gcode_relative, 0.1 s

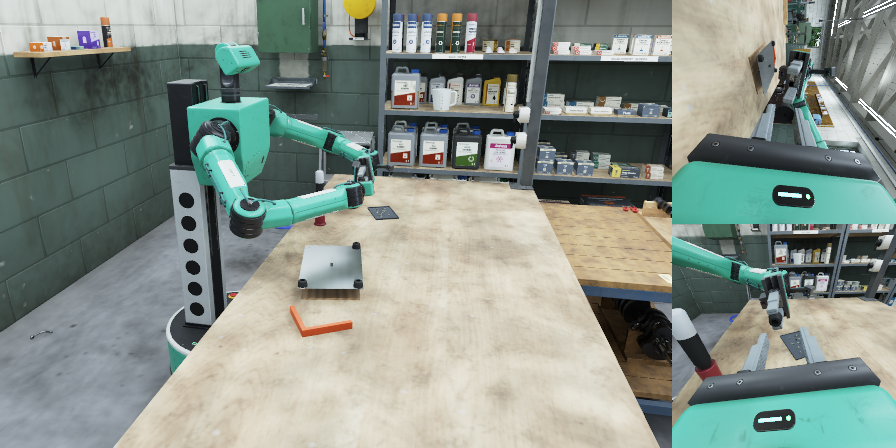R 568 -64 182, 2 100 -10, 99 0 16, 46. L 552 19 178, -3 -99 -11, -20 -11 97, 27. Base. Camera 854 -1918 720, -19 92 -35, 98 20 0

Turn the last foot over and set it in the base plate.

T1 G91 G1 X-1.1 Y10.5 Z1.7 A1.3 B-0.4 C0.2 S46.3
T2 G91 G1 X3.3 Y-2.9 Z2.8 A-1.7 B0.2 C0.3 S0.2
